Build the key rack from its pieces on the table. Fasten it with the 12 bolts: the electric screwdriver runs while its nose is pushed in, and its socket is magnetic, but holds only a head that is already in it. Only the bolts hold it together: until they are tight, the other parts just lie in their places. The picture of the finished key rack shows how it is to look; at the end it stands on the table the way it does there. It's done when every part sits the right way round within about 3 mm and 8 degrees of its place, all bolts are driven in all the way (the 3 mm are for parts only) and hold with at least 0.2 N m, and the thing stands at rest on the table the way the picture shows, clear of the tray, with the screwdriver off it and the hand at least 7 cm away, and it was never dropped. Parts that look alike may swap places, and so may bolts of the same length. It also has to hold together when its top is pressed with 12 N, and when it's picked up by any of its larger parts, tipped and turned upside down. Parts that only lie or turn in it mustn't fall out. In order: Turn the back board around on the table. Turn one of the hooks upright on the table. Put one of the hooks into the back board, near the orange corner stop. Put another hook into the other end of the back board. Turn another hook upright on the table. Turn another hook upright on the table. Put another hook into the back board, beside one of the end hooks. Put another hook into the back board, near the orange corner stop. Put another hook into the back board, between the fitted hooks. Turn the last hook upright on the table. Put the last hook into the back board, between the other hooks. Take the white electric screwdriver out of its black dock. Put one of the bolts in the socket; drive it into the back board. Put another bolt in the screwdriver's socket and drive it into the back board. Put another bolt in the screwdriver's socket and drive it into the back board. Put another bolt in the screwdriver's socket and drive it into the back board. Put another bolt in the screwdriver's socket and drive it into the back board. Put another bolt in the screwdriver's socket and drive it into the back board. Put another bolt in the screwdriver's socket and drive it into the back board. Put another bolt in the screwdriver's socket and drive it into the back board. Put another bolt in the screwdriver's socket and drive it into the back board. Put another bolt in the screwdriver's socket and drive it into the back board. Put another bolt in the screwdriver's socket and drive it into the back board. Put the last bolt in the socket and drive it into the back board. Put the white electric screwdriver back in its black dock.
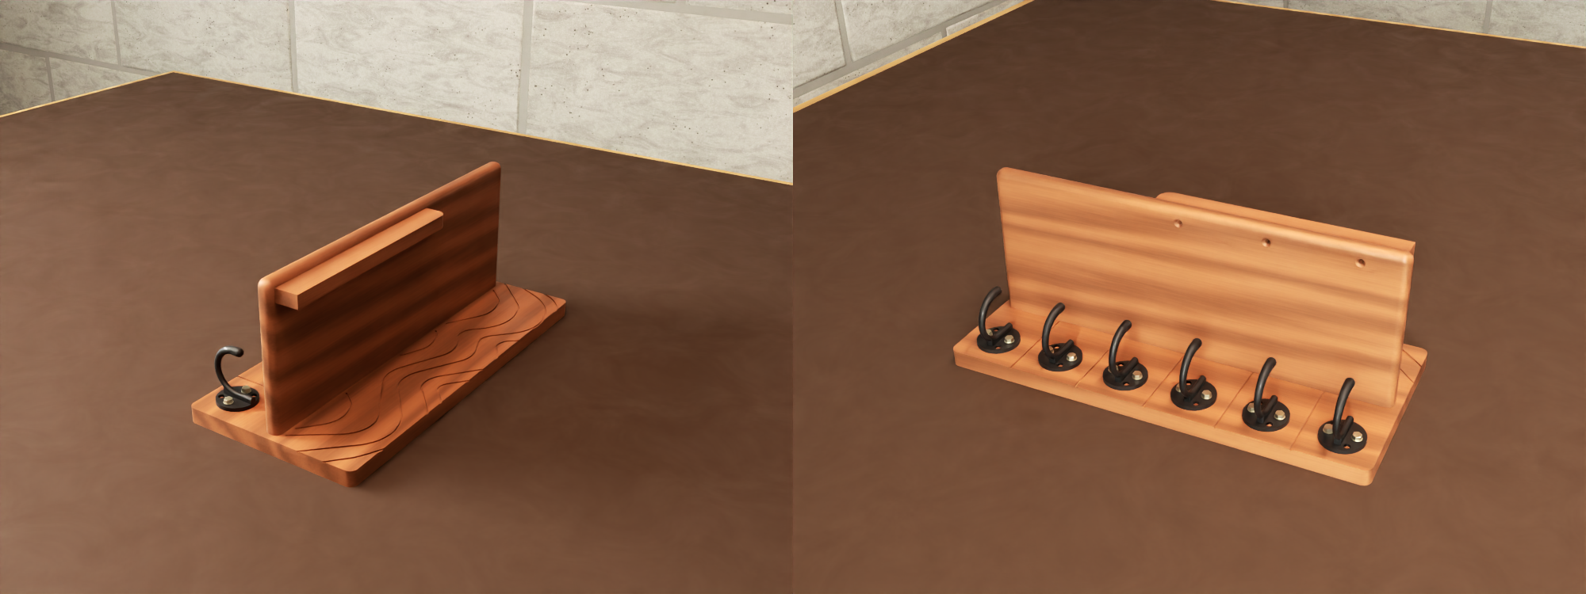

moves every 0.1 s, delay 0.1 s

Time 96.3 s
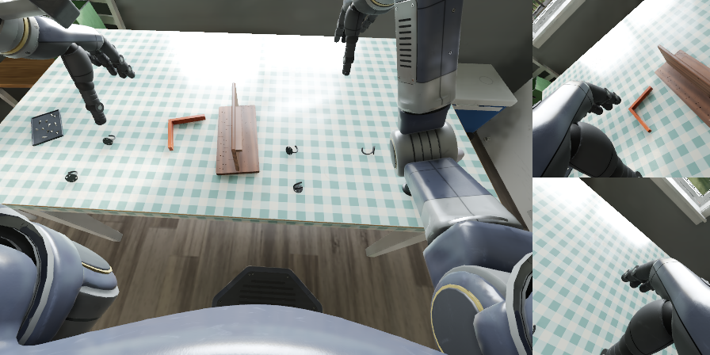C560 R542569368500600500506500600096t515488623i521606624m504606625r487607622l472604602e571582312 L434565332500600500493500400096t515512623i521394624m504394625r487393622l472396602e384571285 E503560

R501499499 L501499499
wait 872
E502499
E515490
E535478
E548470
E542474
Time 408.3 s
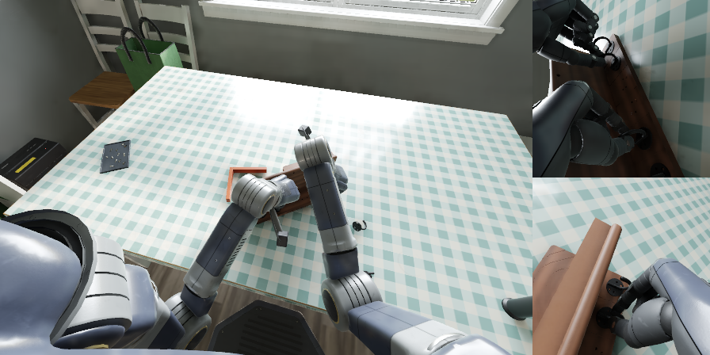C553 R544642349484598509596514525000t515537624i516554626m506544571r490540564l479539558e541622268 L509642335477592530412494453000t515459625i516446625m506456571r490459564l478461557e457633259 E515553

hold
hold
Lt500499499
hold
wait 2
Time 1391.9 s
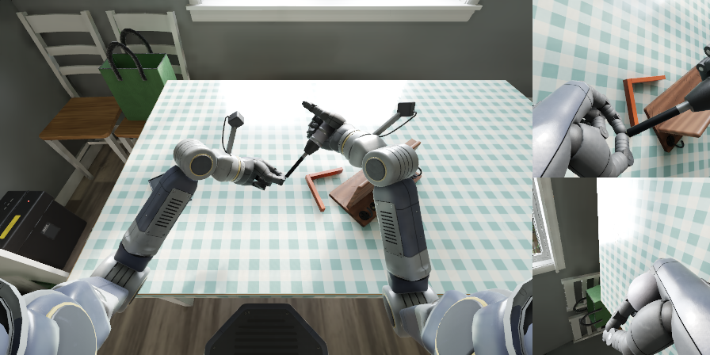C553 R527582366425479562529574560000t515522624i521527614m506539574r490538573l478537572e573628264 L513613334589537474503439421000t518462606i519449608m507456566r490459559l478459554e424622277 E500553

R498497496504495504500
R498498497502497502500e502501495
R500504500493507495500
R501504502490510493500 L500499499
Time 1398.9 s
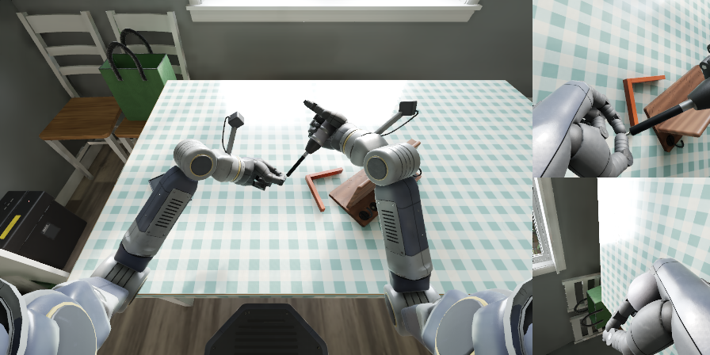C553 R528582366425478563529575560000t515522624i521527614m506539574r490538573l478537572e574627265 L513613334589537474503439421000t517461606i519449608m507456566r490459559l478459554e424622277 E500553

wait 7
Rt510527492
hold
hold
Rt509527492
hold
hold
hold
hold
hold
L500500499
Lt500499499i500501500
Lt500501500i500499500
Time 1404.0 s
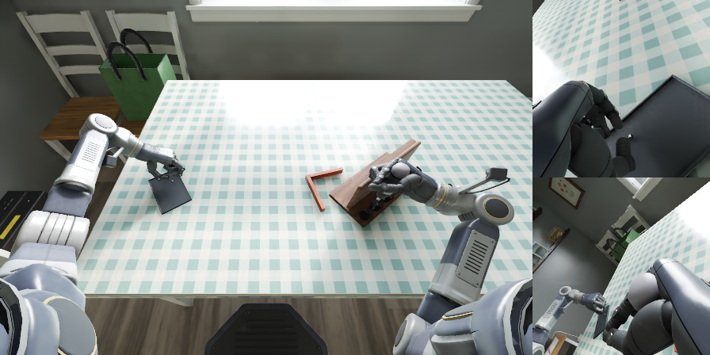C553 R559600326401501485485501599000t516521624i521527614m506539574r490538573l478537572e574630248 L423647361510598484404505471004t517467607i518439608m506457574r490460566l478461560e402598290 E500553

hold
hold
Rt509526493
Ri504484485
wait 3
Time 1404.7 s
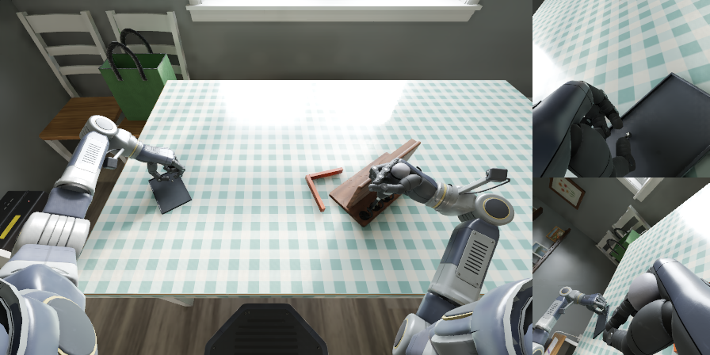C553 R559600326401501485485500599000t516522624i521527614m506539574r490538573l478537572e574630248 L423647361510598485404505471004t517467607i518439608m506457574r490460566l478461560e402598289 E500553

Rt509527492i503485486
hold
hold
hold
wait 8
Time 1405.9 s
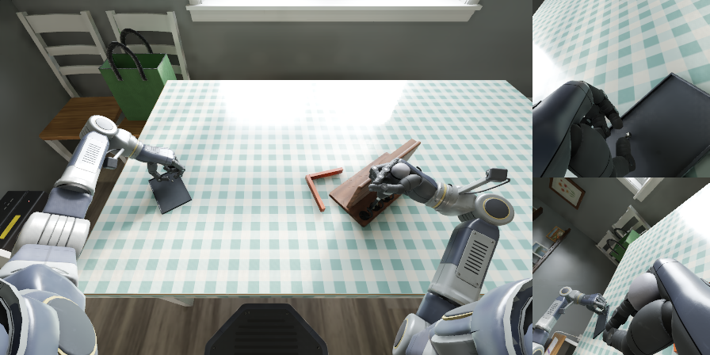C553 R559600326401501485485500599000t515522624i521527614m506539574r490538573l478537572e574630248 L423647361510598485404505471004t517467607i518439608m506457574r490460566l478461560e402598289 E500553

hold
hold
hold
hold
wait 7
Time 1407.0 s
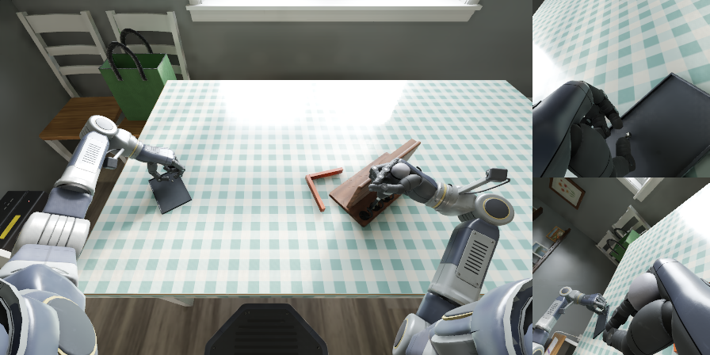C553 R559600326401501485485500599000t515522624i521527614m506539574r490538573l478537572e574630248 L423647361510598485404505471004t517467607i518439608m506457574r490460566l478461560e402598289 E500553

hold
hold
hold
hold
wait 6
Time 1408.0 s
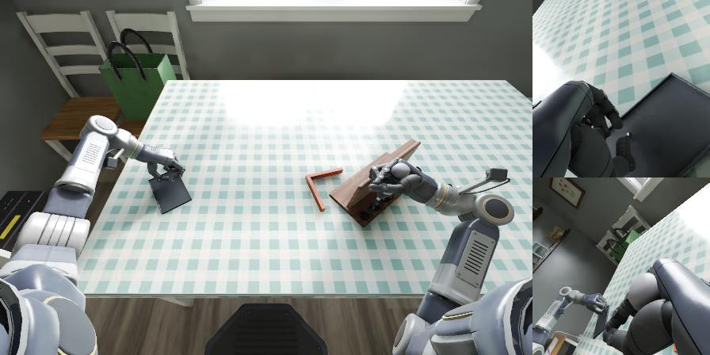C553 R559600326401501485485500599000t515522624i521527614m506539574r490538573l478537572e574630248 L423647361510598485404505471004t517467607i518439608m506457574r490460566l478461560e402598289 E500553

hold
hold
hold
hold
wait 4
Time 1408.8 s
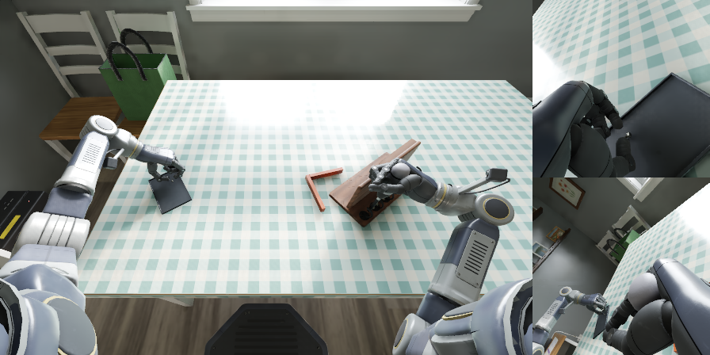C553 R559600326401501485485500599000t515521624i521527614m506539574r490538573l478537572e574630248 L423647361510598485404505471004t517467607i518439608m506457574r490460566l478461560e402598289 E500553

hold
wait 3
R500500499 L500500499
R498502499 L500501499
R497503498500500498500 L500503498
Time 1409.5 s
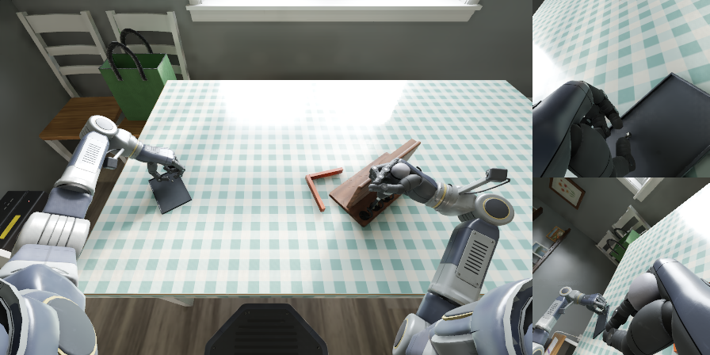C553 R559600326401501485485500599000t515521624i521527614m506539574r490538573l478537572e574630248 L423648361510598485404505471004t517467607i518439608m506457574r490460566l478461560e402598289 E500553

R498503497 L500504498
R500502498 L500504499
R500501501i503486487 L500502499
R499500503 L500502499
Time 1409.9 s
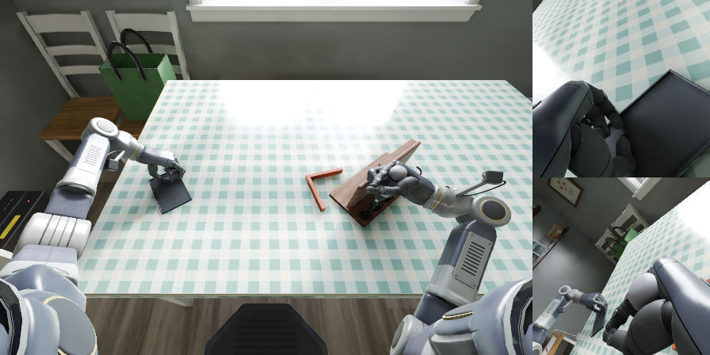C553 R558602326401502485485500599000t515521624i521527614m506539574r490538573l478537572e573630247 L423649361510598485404505471003t518466606i518439608m506457574r490460566l478461560e402599289 E500553

hold
R501499499
R502499496
R503499495
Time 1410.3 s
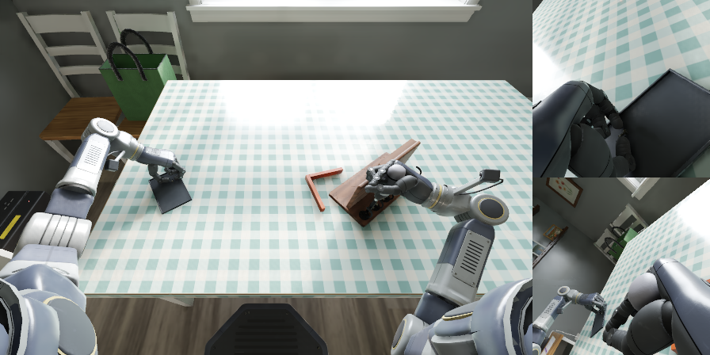C553 R558602327401502485485501599000t515521624i521527614m506539574r490538573l478537572e573630248 L422649361510598485404505471003t518466606i518439608m506457574r490460566l478461560e402599290 E500553

R503499498
R501499501
R498500503 Li499501500
R497500502
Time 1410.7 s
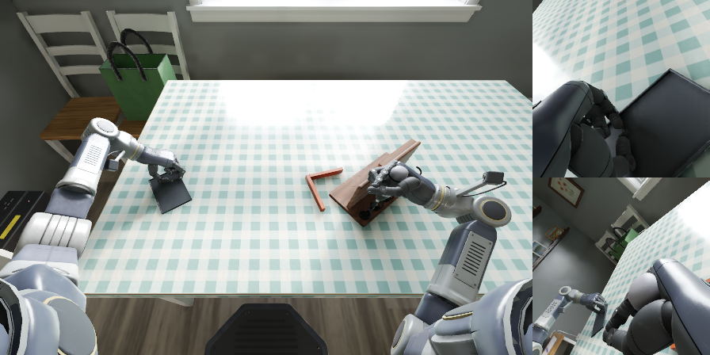C553 R559602326401501485485500599000t515521624i521527614m506539574r490538573l478537572e573630248 L422649361510598485404505471003t518466606i518439608m506457574r490460566l478461560e402599290 E500553

R497499500 Lt500501501
R499498498 Lt500501502
R501499496
R502499496 Lt499501502
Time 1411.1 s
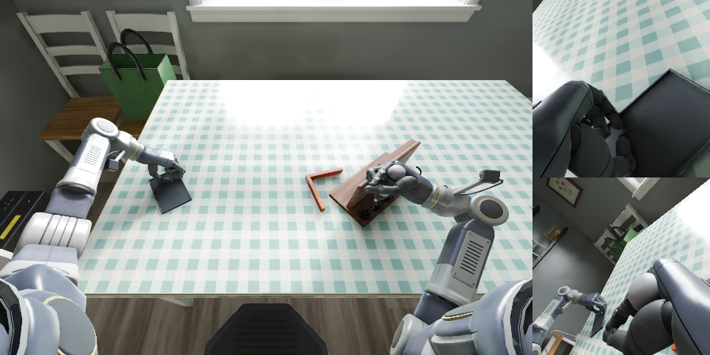C553 R558602327401502485485501599000t515521624i521527614m506539574r490538573l478537572e573630248 L422649361510598485404505471003t518466606i518440608m506457574r490460566l478461560e402599290 E500553

R501499499
R500500501
R499501501
hold
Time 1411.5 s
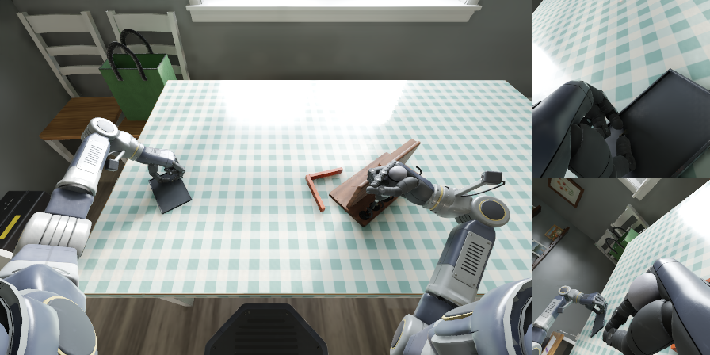C553 R559602326401502485485500599000t515521624i521527614m506539574r490538573l478537572e573630248 L422649361510598485404505471003t518466606i518440608m506457574r490460566l478461560e402599290 E500553

hold
R499499499
hold
hold
hold
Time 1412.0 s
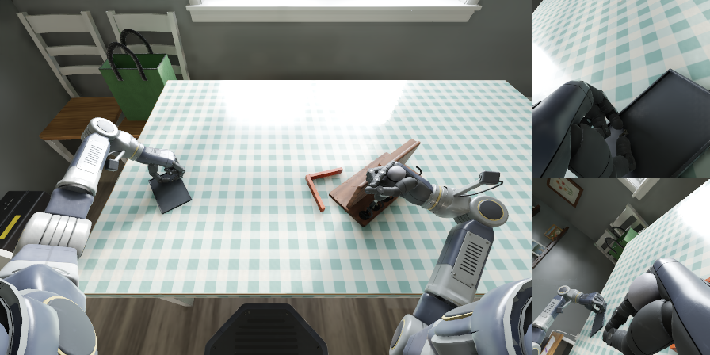C553 R558603327401502485485501599000t515521624i521527614m506539574r490538573l478537572e573630248 L422649361510598485404505471003t518466606i518440608m506457574r490460566l478461560e402599290 E500553

hold
Lt499502501
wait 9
R500500499
R501502499
R501503499
R500504499
R500505499
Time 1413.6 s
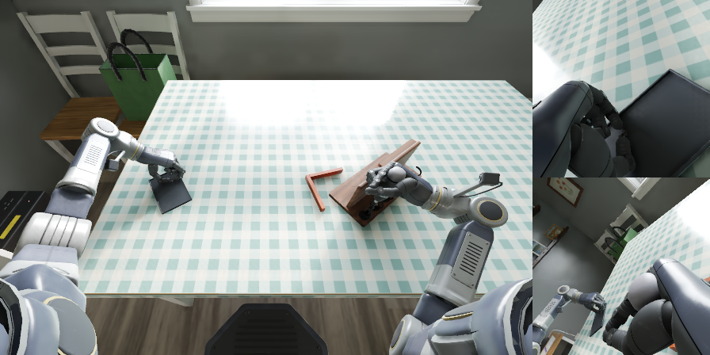C553 R559603326401502485485500599000t515521624i521527614m506539574r490538573l478537572e573630248 L422649361510598485404505471003t517466606i518440608m506457574r490460566l478461560e403599290 E500553

R501506499500500500500
R501506499
Lt499502501i500500499
R500505500
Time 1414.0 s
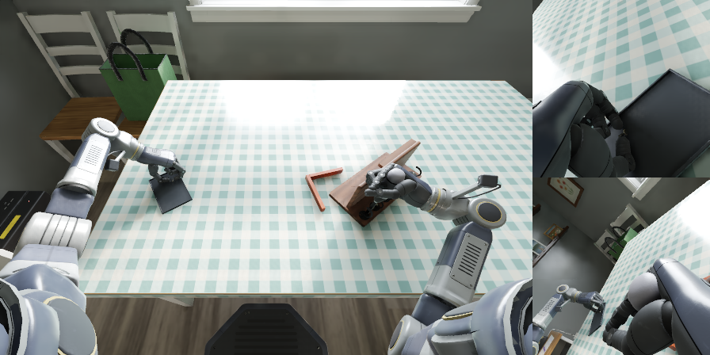C553 R559605326401503485485500599000t516521624i521527614m507539574r490538573l478537572e572631248 L423649361510598485404505471003t517466606i518440608m506457574r490460566l478461560e403599290 E500553

Li500501500
Lt499501501i500500501
R501504501 Lt500499500i500501500r500500499l501500499
Lt500498500i500503499m501500497r500500497l501500497
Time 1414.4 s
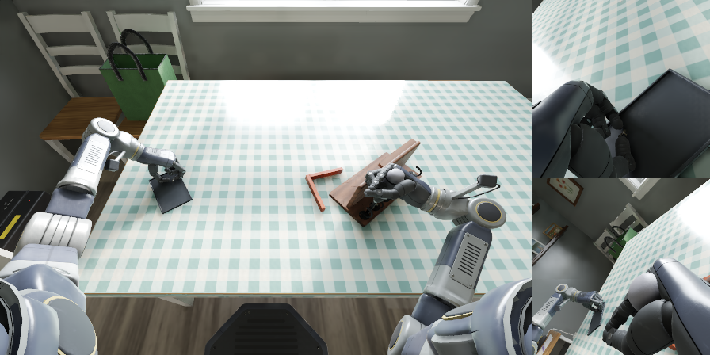C553 R558605326401503485485500599000t516521624i521527614m507539574r490538573l478537572e572631248 L423649361510598485404505471003t517466606i518440608m506457574r490460566l478461560e403599290 E500553

hold
R502504500 Lm500500497r500500497l500500497
L501501499i500501500m500500497r500500497l500499498
R501504500 Lr500499498
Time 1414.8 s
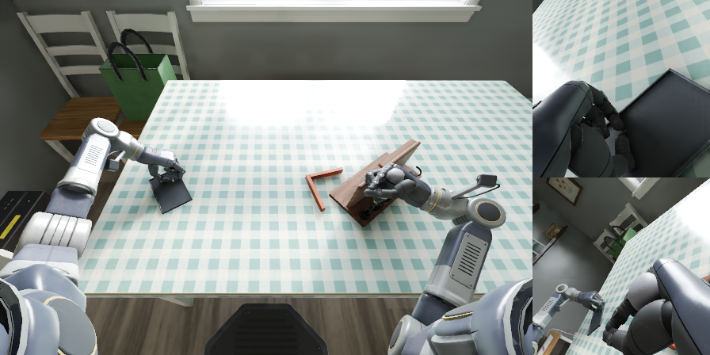C553 R559605326401503485485500599000t516521624i521527614m507539574r490538573l479537572e572631248 L423649361510598485404506471000t517464605i518442607m507457571r490460563l479461557e403599290 E500553

R501504500 Lt500501500i500499500m500500499
Lm500500501r500500501l500500501
R501505500 Lm500500502
Lt500501501i500499501m500500502r500500502l500500502
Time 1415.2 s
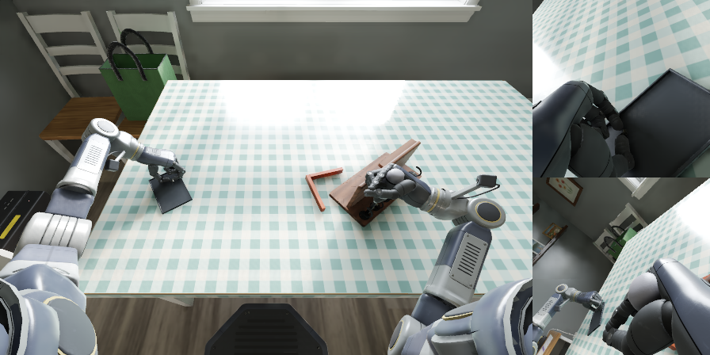C553 R559605326401503485485500599000t516521624i521527614m507539574r490538573l478537572e572631247 L423650361511598485404506471000t517464605i518441607m507457569r490459562l479460556e403599290 E500553

Lm500500502
R502505500 Lt500501501
Lm500500502r500500501l501500501
R501505501
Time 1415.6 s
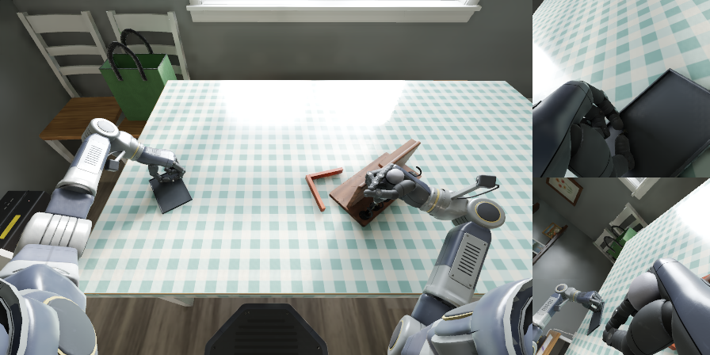C553 R559605326401503485485500599000t516521624i521527614m507539574r490538573l479537572e572631248 L423650361511598485404506471000t517464605i519441607m507457571r490459563l478460557e403599290 E500553

hold
R502505500 Lt500499500i500502500
L501500500t500498500i500503499m500500498r500500498l500500498
Lm500500497r500500497
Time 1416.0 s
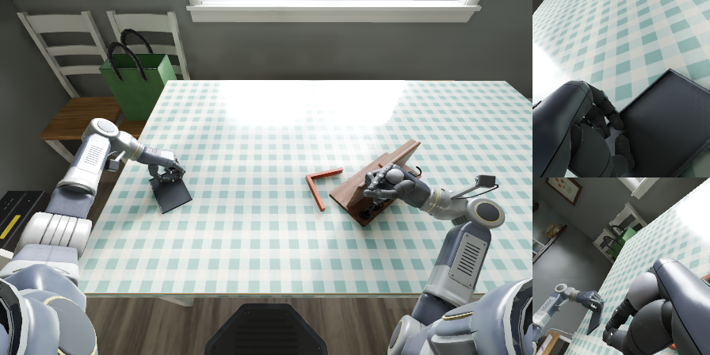C553 R559605327401503485485500599000t516521624i521527614m507539574r490538573l479537572e572631248 L423649361511598485404506471000t517464605i518441607m507457573r490459564l479460558e403599290 E500553

Lm500500497l500500498
Lt500499500m500500497r500500497l500499498
R501499499500500499500 Li500501500r500499498l500499498
Lm500499498r500499498
